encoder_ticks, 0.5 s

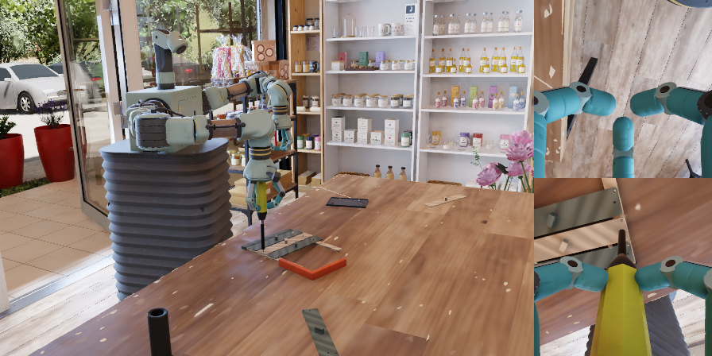R joints 96 61 -97 100 -120 107 -11, 476 -370 143, -2 2 -100, -97 -25 2, 25, tips 0 -21 132, 18 9 132, -17 11 132. L joints 110 64 -107 130 -115 103 -120, 369 294 173, 0 0 -100, -88 -47 0, 15, tips 0 15 132, 13 -8 133, -14 -8 133. Torso joints 307. Base. Camera 879 -1699 592, -27 93 -25, 96 27 -3
3141,2747,948,3185,681,3268,1927,25,0,-21,132,18,9,132,-17,11,132,3303,2778,834,3527,745,3220,683,15,0,15,132,13,-8,133,-14,-8,133,307,0,0,2048

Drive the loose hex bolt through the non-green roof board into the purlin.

3138,2747,949,3179,683,3266,1922,10,0,-11,126,6,0,123,-5,3,124,3303,2779,834,3528,745,3220,683,15,0,15,132,13,-8,133,-14,-8,133,307,0,0,2048
